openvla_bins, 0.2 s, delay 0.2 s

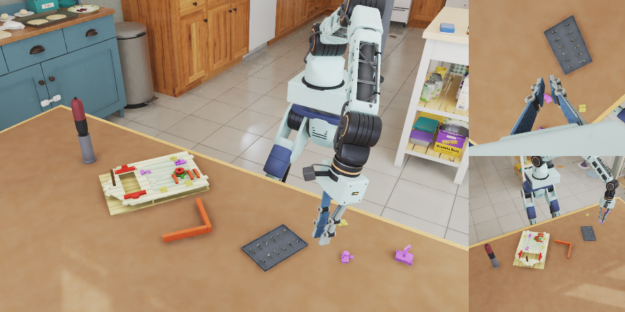R 208 184 967, -17 85 49, -41 -52 75, 15. Base. Camera 773, 0 -84 -54

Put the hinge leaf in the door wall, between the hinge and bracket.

128 128 128 128 128 128 28 128 136 128
